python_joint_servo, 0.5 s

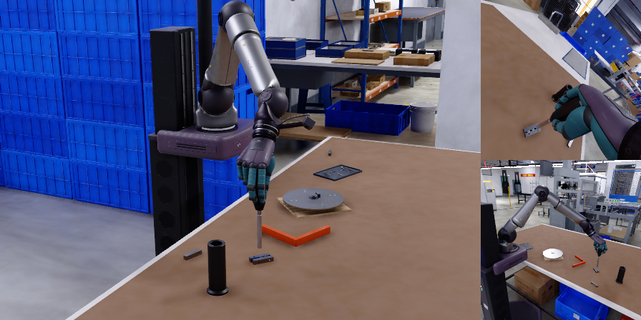R joints 46 41 0 81 -51 33 77, 450 -511 169, 1 -10 -100, 8 -99 10, 20, tips 15 30 124, 24 63 124, 6 67 124, -10 43 56, -22 42 51. Torso joints 630. Base. Camera 1031 -1799 682, -42 86 -29, 90 44 -1
arm.servo_j([0.802, 0.712, -0.007, 1.419, -0.882, 0.573, 1.340])
arm.gripper.move(0.020)
arm.move_thumb(0.015, 0.030, 0.124)
arm.move_index(0.024, 0.063, 0.124)
arm.move_middle(0.006, 0.067, 0.124)
arm.move_ring(-0.010, 0.043, 0.056)
arm.move_little(-0.022, 0.042, 0.051)
torso.move(0.630)
base.move(0.000, 0.000, 0.000)

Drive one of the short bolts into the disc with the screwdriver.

arm.servo_j([0.795, 0.718, -0.017, 1.426, -0.888, 0.564, 1.354])
arm.gripper.move(0.005)
arm.move_thumb(0.017, 0.058, 0.112)
arm.move_index(0.022, 0.052, 0.120)
arm.move_middle(0.006, 0.051, 0.118)
